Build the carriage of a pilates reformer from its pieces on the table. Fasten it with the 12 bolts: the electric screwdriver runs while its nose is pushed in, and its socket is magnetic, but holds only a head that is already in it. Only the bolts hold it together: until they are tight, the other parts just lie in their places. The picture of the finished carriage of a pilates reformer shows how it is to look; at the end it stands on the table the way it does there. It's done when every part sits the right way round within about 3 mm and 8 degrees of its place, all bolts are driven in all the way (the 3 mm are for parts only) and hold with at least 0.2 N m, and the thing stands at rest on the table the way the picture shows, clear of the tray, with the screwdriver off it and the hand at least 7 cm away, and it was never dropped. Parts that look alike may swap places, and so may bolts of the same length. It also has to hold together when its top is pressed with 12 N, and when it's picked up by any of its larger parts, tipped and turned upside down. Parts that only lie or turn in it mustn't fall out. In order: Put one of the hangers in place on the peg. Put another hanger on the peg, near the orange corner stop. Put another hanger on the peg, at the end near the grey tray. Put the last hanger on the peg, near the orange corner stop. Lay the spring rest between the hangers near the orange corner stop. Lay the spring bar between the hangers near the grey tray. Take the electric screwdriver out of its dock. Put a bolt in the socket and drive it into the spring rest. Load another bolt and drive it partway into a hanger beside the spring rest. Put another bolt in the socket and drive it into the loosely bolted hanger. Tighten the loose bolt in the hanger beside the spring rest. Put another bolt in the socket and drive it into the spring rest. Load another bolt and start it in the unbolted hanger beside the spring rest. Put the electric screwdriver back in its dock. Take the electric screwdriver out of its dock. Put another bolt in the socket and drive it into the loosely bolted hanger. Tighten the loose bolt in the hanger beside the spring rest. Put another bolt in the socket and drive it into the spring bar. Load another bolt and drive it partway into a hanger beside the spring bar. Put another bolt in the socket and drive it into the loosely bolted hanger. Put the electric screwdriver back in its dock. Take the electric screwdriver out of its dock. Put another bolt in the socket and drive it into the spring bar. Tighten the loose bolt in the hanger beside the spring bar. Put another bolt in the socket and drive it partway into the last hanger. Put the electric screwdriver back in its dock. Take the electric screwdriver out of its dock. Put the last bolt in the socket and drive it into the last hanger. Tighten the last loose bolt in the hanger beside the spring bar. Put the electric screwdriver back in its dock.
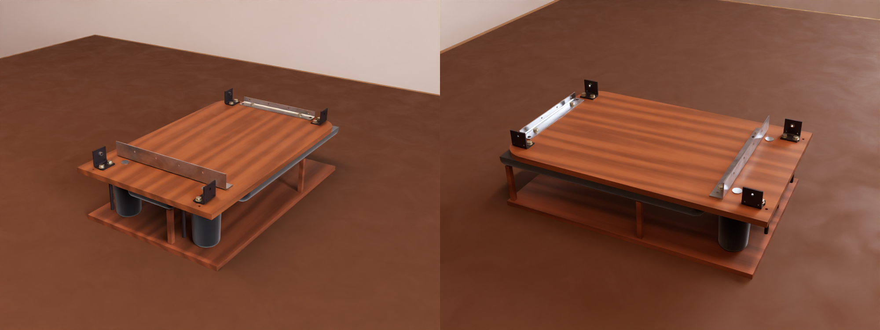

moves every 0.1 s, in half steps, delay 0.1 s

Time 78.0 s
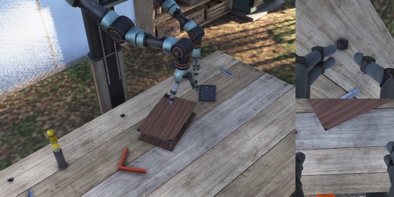C539 R518738545499600500577501564126t500425646i512574647m488574647e453678591 L548800690501599510510490599029t500523645i512478647m488477646e499703732

L499514493519500497500
L497514492519502497500
L496512494516502498500t500497500i500503500m500503500
L498514495512500498500t500498500m500503500
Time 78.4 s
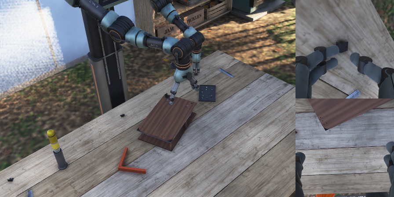C539 R518738545499600500577501564126t500425646i512574647m488574647e453678591 L548803688502597524510476597017t500517644i512483645m488482646e497708722

L496518498507500499500t500498500i500503500
L496520498t500504502i500497501m500498501
L497522501
L498518499500500500500i500497501m500498501
